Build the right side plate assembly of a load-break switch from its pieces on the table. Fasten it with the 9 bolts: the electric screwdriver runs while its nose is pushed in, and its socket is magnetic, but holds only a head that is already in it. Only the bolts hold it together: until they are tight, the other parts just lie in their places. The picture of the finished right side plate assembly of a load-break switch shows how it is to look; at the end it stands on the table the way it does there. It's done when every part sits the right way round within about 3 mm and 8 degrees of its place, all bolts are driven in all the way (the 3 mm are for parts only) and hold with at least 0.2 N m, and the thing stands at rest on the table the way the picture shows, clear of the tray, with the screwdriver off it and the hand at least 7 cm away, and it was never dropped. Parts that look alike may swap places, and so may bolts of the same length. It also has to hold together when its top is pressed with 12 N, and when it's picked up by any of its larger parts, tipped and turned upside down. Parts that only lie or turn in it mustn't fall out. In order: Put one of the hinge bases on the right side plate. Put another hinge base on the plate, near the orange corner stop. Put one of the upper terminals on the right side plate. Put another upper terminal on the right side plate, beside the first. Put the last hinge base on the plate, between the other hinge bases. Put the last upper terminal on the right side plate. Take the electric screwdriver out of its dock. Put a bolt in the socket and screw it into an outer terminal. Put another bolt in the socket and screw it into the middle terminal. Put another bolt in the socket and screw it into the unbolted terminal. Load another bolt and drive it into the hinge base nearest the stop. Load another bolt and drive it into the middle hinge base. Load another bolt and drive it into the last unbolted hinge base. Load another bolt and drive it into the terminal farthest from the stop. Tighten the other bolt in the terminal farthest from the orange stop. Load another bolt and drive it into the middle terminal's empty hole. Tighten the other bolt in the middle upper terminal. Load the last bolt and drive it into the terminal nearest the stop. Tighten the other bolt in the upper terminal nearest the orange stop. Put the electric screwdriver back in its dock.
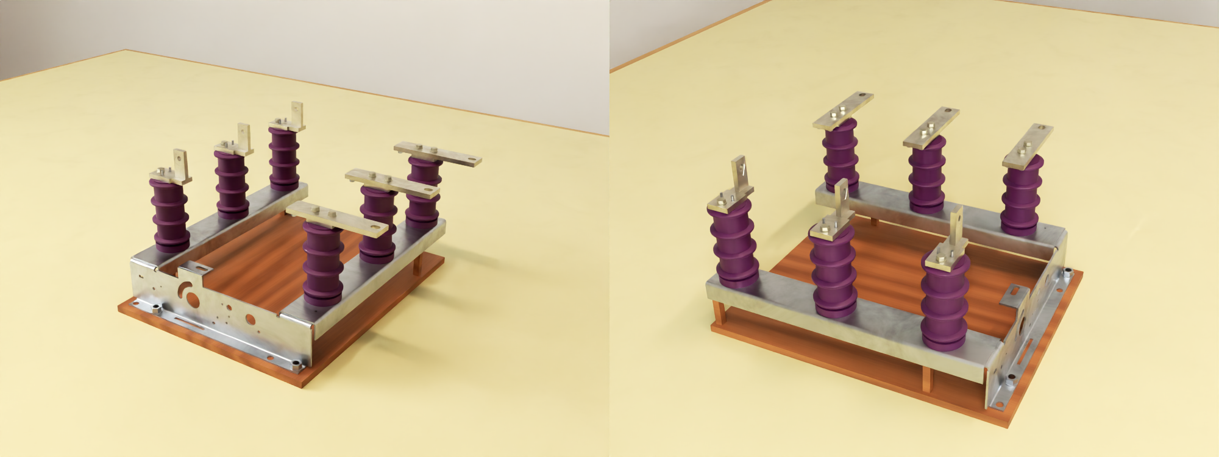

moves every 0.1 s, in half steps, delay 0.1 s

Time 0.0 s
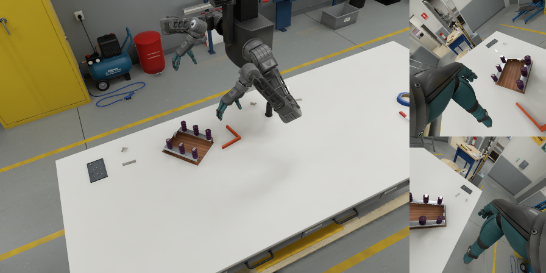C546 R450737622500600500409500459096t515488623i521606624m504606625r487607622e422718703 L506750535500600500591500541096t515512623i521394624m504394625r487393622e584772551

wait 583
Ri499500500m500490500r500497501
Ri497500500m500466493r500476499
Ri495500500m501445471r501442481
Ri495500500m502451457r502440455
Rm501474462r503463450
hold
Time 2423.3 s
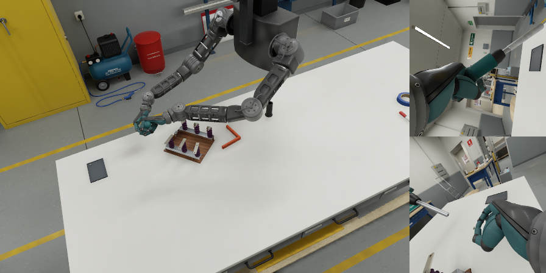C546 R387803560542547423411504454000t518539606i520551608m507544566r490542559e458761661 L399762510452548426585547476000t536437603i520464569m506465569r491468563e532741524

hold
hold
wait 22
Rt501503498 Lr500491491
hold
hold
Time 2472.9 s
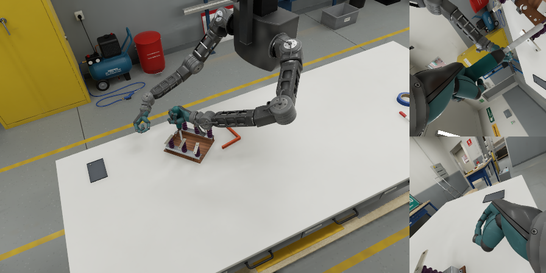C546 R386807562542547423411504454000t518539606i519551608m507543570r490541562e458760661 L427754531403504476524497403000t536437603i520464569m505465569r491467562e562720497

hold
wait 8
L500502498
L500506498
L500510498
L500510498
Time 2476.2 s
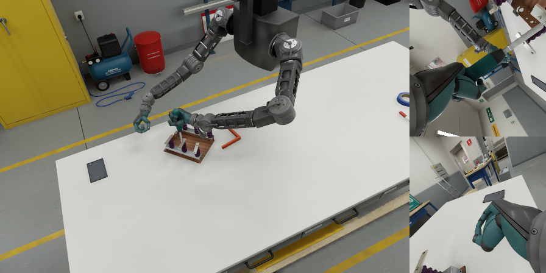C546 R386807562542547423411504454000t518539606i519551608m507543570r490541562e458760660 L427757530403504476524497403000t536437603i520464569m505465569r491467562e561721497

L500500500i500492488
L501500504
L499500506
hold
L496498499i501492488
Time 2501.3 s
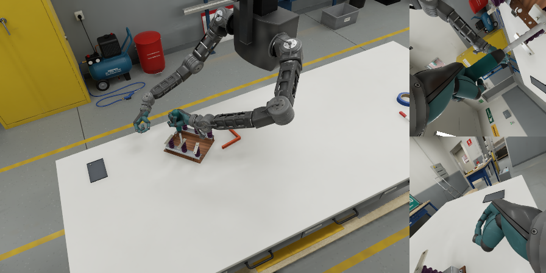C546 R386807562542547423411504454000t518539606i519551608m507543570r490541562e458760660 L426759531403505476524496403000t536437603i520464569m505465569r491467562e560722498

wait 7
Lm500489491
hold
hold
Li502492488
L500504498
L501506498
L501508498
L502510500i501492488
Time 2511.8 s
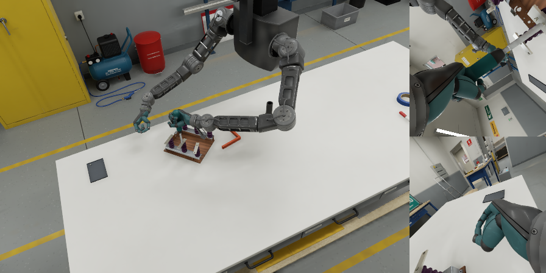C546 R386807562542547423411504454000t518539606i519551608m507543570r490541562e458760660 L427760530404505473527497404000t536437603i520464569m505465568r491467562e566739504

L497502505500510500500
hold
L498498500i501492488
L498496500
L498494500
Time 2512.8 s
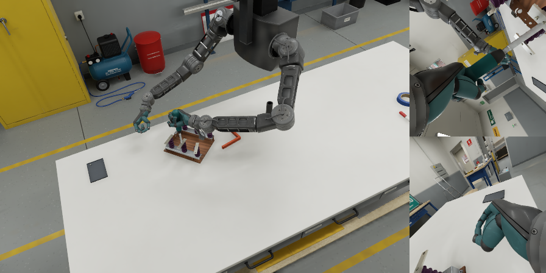C546 R386807562542547423411504454000t518539606i519551608m507543570r490541562e458760660 L426759531402504478522497402000t536437603i520464569m505465568r491467562e565736503

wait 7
L500498498m500488492
L500496498
L500494500
hold
L500496500
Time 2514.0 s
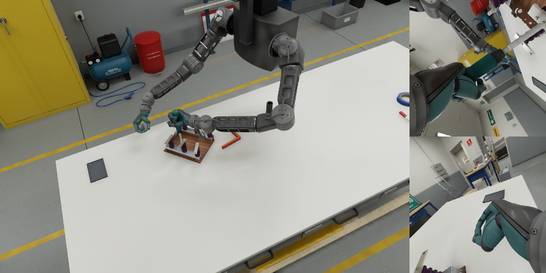C546 R386807562542547423411504454000t518539606i519551608m507543570r490541562e458760660 L426759531402504478522497402000t536437603i520464569m506465569r491467562e565736503

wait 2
L500498498r500491492
hold
Lm500489491
hold
Lr499492491
hold
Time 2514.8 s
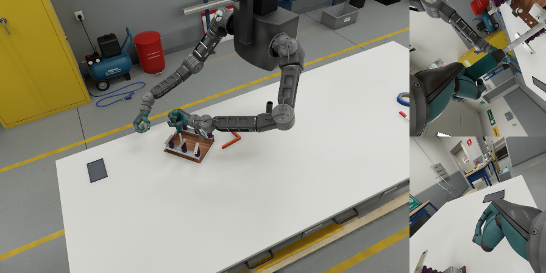C546 R386807562542547423411504454000t518539606i519551608m507543570r490541562e458760660 L426758531402504478522497402000t536437603i520464569m506465569r491467563e565736502

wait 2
L500498500
L500492502
L501488504
L504488509
L510490516
L510492516
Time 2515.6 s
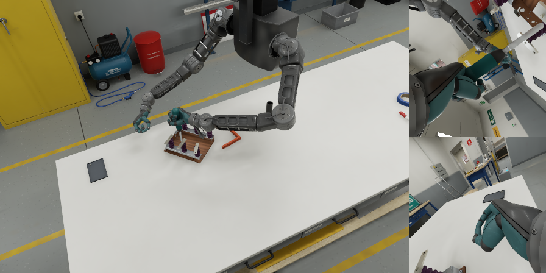C546 R386807562542547423411504454000t518539606i519551608m507543570r490541562e458760660 L427757532402504478522497402000t536437603i520464569m506465569r491467562e565735502

L507494511
hold
hold
L500500500
Li500492487
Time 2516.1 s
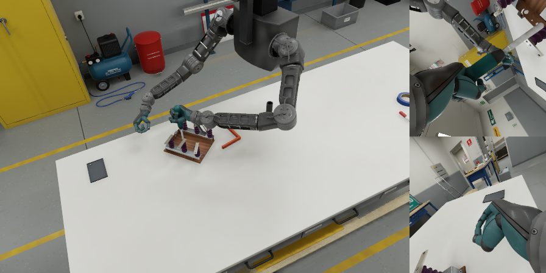C546 R386807562542547423411504454000t518539606i519551608m507543570r490541562e458760660 L428755534402504478522497402000t536437603i520464569m506465569r491467562e566735502

hold
hold
Lm499489491
hold
Li501492488
hold
hold
Lm500489491
hold
hold
hold
Li502492488
hold
hold
hold
Lm500489491
hold
Li501492488
hold
hold
hold
hold
hold
hold
Lr499492491
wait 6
Lr500492491
hold
hold
Lm501488492
hold
hold
hold
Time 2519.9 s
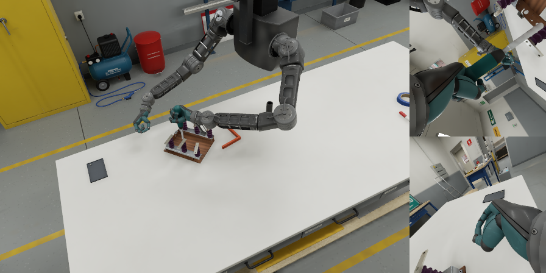C546 R386807562542547423411504454000t518539606i519551608m507543570r490541562e458760660 L428756534402504478522497402000t536437603i520464569m505465568r491467562e566735502

Lm499489491
Lr499492491
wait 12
L500504500
L500508500
L498510500
L498510500
L500508500
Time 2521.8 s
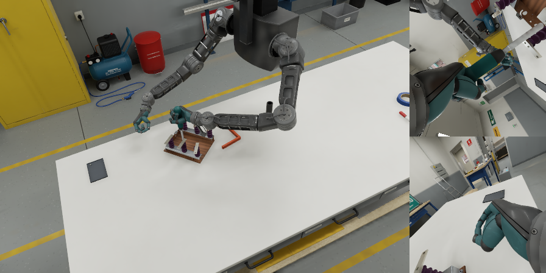C546 R386807562542547423411504454000t518539606i519551608m507543570r490541562e458760660 L428757534402504478522497402000t536437603i520464569m505465568r491467562e566736502

L500506500
L500504500
hold
L500500500
L500502498
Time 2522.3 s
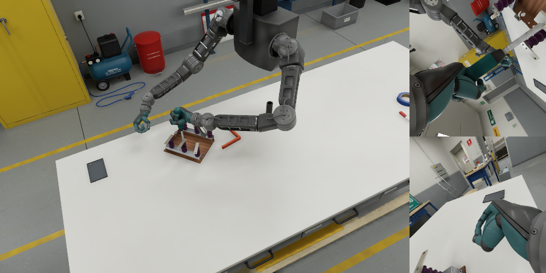C546 R386807562542547423411504454000t518539606i519551608m507543570r490541562e458760660 L428759535402504478522497402000t536437603i520464569m505465568r491467562e566738503

hold
L500498500
hold
Li500492488
hold
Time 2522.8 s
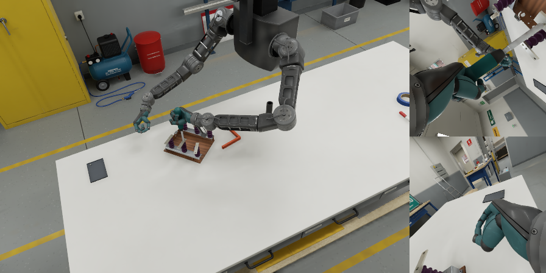C546 R386807562542547423411504454000t518539606i519551608m507543570r490541562e458760660 L428759534402504478522497402000t536437603i520464569m505465568r491467562e566737503

hold
Li501492488
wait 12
Li502492488r499491492
hold
hold
hold
Li501492488
hold
hold
hold
hold
hold
hold
hold
Lr499492491
hold
hold
Lr500492491
hold
hold
hold
hold
hold
hold
hold
L498502499
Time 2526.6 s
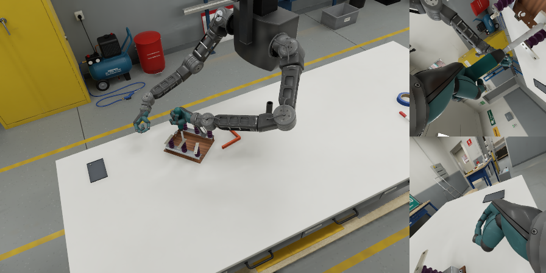C546 R386807562542547423411504454000t518539606i519551608m507543570r490541562e458760660 L428759534402504478522497402000t536437603i520464569m505465569r491467562e566738503

L500506498
L500510498r499492491
L499512496
hold
Lm501488492
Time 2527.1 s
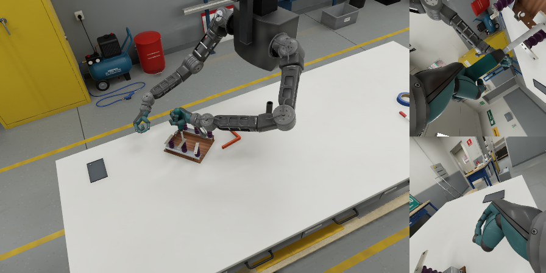C546 R386807562542547423411504454000t518539606i519551608m507543570r490541562e458760660 L428760534402505478521497402000t536437603i520464569m505465569r491467562e566737503

L502510500
hold
L500510502
L499510502m500489491
L499510502
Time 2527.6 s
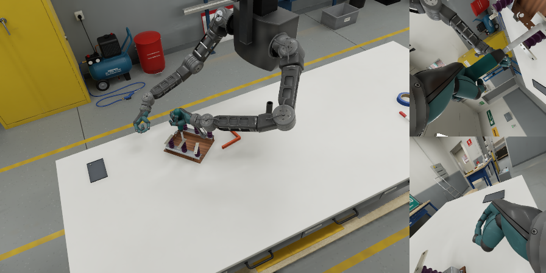C546 R386807562542547423411504454000t518539606i519551608m507543570r490541562e458760660 L428760534403505478522497402000t536437603i520464569m506465569r491467562e566738503

L499510502
L498510500m499489491
hold
L500508498
L501508498
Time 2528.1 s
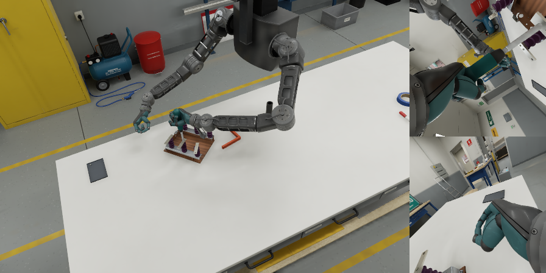C546 R386807562542547423411504454000t518539606i519551608m507543570r490541562e458760660 L427761534403506478521497402000t536437603i520464569m505465568r491467562e565737503

L502510500
L504510499
hold
L502510501
L501510504
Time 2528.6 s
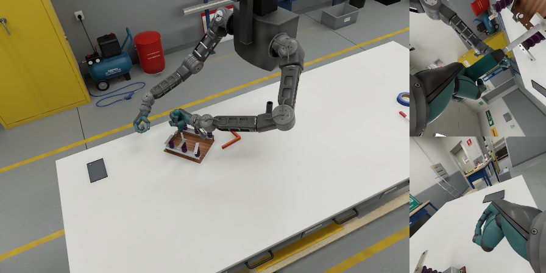C546 R385807562542547423411504454000t518539606i519551608m507543570r490541562e458760660 L427761534403506478522497402000t536437603i520464569m505465568r491467562e565737503

hold
hold
L499510502
hold
L500510500
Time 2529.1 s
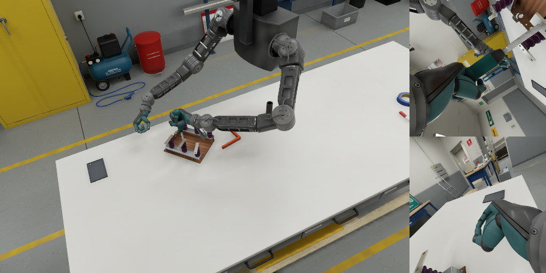C546 R386807562542547423411504454000t518539606i519551608m507543570r490541562e458760660 L427761534403506478522497402000t536437603i520464569m505465568r491467562e565738503

L501510498m501488492
hold
L504508499
L504510499
hold
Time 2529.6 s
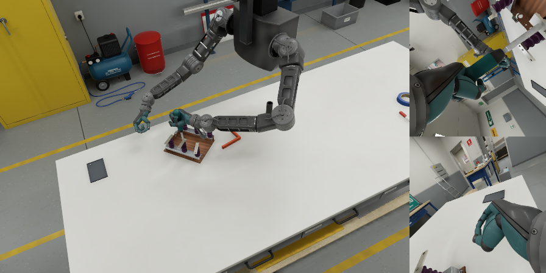C546 R385807562542547423411504454000t518539606i519551608m507543570r490541562e458760660 L427761534403506478521497402000t536437603i520464569m506465569r491467562e565737503

L500510502
hold
L500510502m499489491r500492491
hold
L502510501499502502500
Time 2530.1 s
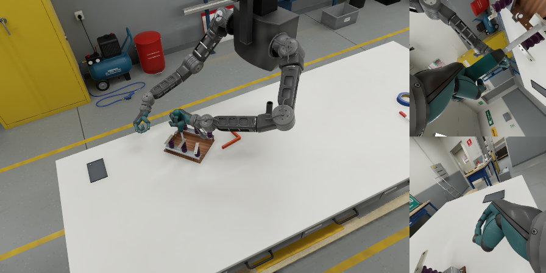C546 R386807562542547423411504454000t518539606i519551608m507543570r490541562e458760660 L427762534403506478522497402000t536437603i520464569m506465569r491467562e565738503

L502510501
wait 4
L502512500
hold
Li501492489
L502510501
hold
hold
hold
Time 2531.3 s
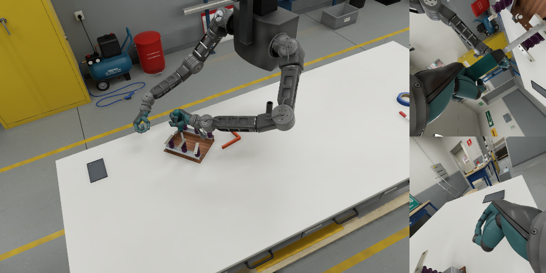C546 R385807562542547423411504454000t518539606i519551608m507543570r490541562e458760660 L427762534402506479521497402000t536437603i520464569m506465568r491467562e565737503

Lm501489491
L502512501
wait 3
Lr499491492
Lm500488492
hold
hold
Le511546526
Lm499489491
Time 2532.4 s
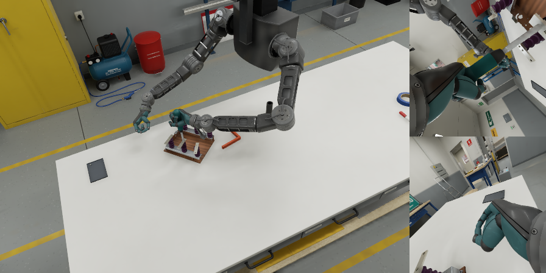C546 R385807562542547423411504454000t518539606i519551608m507543570r490541562e458760660 L427762534402506479521497402000t536437603i520464569m506465569r491467563e565737503

L502512500
hold
Lr500492491
hold
L504506501
L505502503
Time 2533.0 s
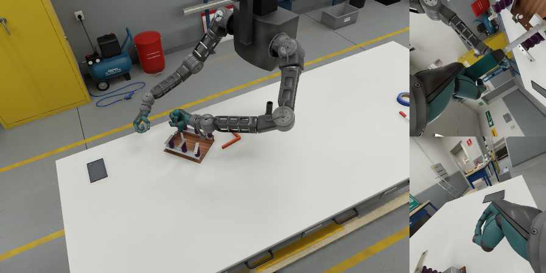C546 R385807562542547423411504454000t518539606i519551608m507543570r490541562e458760660 L427762534402507479521497402000t536437603i520464569m505465569r491467563e566741505

L505500503i501492488m500489491
L504498501
L506500501499498502500
L506500499500496502500r499492491
L504498499500494500500
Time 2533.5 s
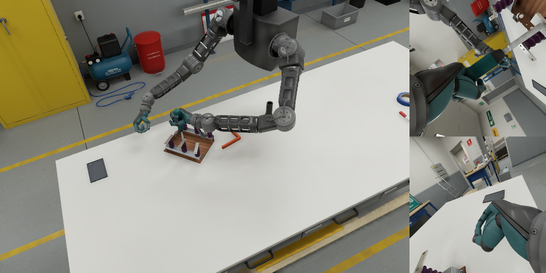C546 R385807562542547423411504454000t518539606i519551608m507543570r490541562e458760660 L428760534403505478522496402000t536437603i520464569m505465569r491467563e567741505

L502498500500494500500
L502496500
hold
L500494500m501489491
hold
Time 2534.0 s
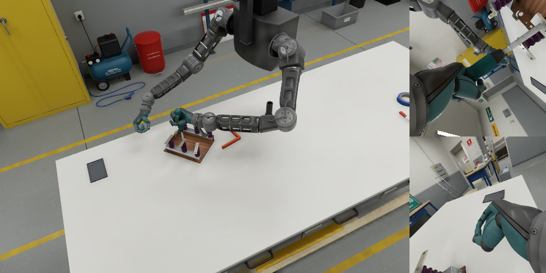C546 R386807562542547423411504454000t518539606i519551608m507543570r490541562e458760660 L429760534403504475525496403000t536437603i520464569m505465569r491467562e568743506

L498492499
hold
hold
hold
L500498500m499489491
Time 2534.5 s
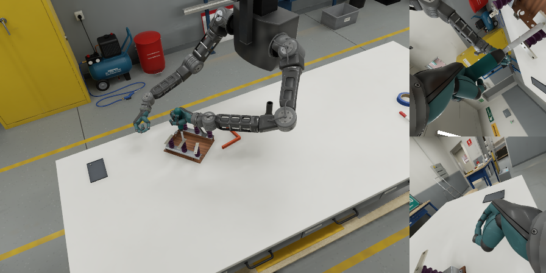C546 R386807562542547423411504454000t518539606i519551608m507543570r490541562e458760660 L428759534403504475525497403000t536437603i520464569m506465569r491467562e568742505

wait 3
L500500500
hold
hold
Lr500492490
L500498500
L500496500
L500494500
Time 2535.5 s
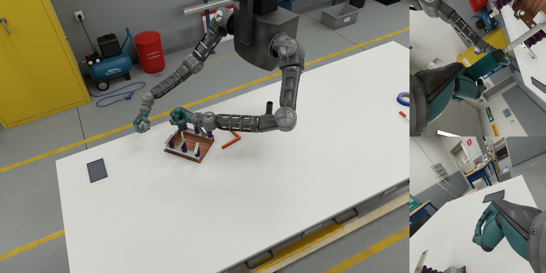C546 R386807562542547423411504454000t518539606i519551608m507543570r490541562e458760660 L429759534403504475525497403000t536437603i520464569m505465568r491467562e568742505

hold
L500496500r499492491
hold
hold
hold
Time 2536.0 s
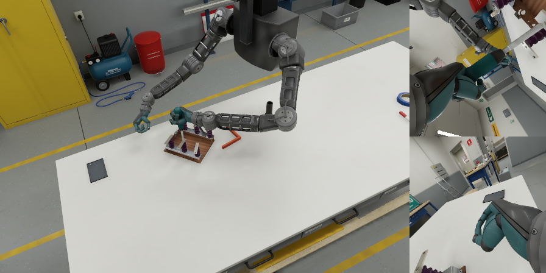C546 R386807562542547423411504454000t518539606i519551608m507543570r490541562e458760660 L429758534403504475525497403000t536437603i520464569m505465568r491468562e568741505

Lm500489491
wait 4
Li502492487
hold
L500496500
L500490498
L500482498
L500474500i501492488
L500472500
L500472498r499491492
